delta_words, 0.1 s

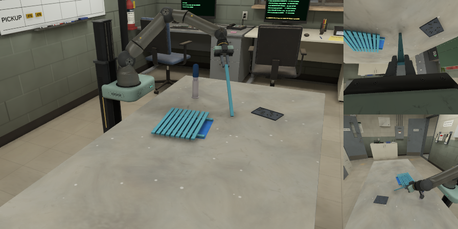R 305 495 1729, 6 67 -74, 100 0 7, 17. Base. Camera 725, -1 42 91, 100 2 0

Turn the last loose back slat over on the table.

R left 3 down 30 away 37 tipaway 9 tipleft 1 close 4 B500500500
